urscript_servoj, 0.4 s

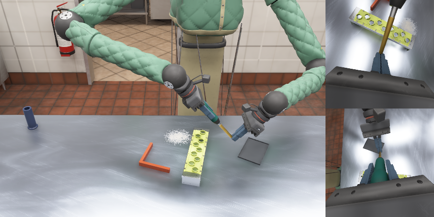R joints 68 47 -89 109 -84 44 -43, 700 -56 236, 1 67 -74, 100 4 5, 34. L joints 29 33 -46 102 70 -72 133, 701 54 119, 1 -61 -79, -100 0 0, 1. Torso joints 847. Base. Camera 1617 -223 877, -83 -1 -56, -1 100 0
servoj([1.1854, 0.8287, -1.5503, 1.9045, -1.4728, 0.7740, -0.7457]) # right
rq_move(176) # right
servoj([0.5090, 0.5760, -0.7974, 1.7778, 1.2256, -1.2516, 2.3139]) # left
rq_move(252) # left
set_torso([0.847])
set_base([0.000, 0.000, 0.0000])

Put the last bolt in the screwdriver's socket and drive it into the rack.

servoj([1.1815, 0.8342, -1.5391, 1.9081, -1.4605, 0.7869, -1.1140]) # right
rq_move(255) # right
servoj([0.5091, 0.5759, -0.7956, 1.7794, 1.2294, -1.2517, 2.3138]) # left
rq_move(255) # left
set_torso([0.846])
set_base([0.000, 0.000, -0.0002])
